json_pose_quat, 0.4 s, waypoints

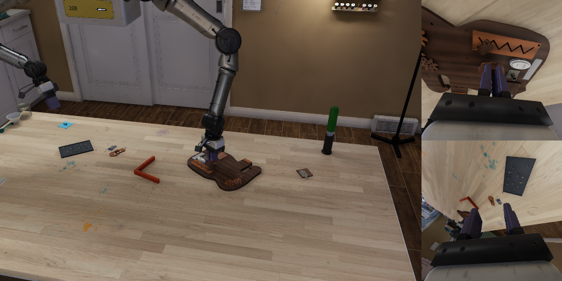R 178 -192 1001, 20 42 -88, -60 -66 -45, 44. L 162 515 819, 1 -1 -100, -57 -82 1, 7. Base. Camera 1516 805 1780, -83 -18 -53, -21 98 0
{"right": {"position": [0.178, -0.192, 1.001], "rotation": [0.239, -0.911, 0.336, -0.021], "gripper": 0.044}, "left": {"position": [0.162, 0.515, 0.819], "rotation": [0.005, 0.955, -0.298, 0.006], "gripper": 0.007}, "base": [0.000, 0.000, 0.000]}

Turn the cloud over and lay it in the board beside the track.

{"right": {"position": [0.210, -0.285, 1.023], "rotation": [0.087, -0.935, 0.345, -0.008]}, "left": {"position": [0.162, 0.517, 0.814], "rotation": [0.001, 0.956, -0.295, 0.003], "gripper": 0.000}}
